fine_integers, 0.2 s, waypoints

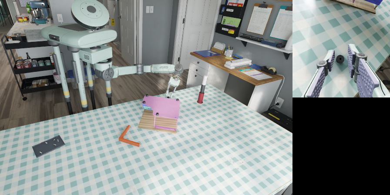R 655 287 31, 7 -73 -68, -89 -36 29, 28. Base. Camera 1198 -884 777, -47 71 -52, 83 56 3
65543,28690,3062,20704,-12209,6199,2819,0,0,0

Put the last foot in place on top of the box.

65644,28689,2585,20717,-12217,6205,2820,4,20,0
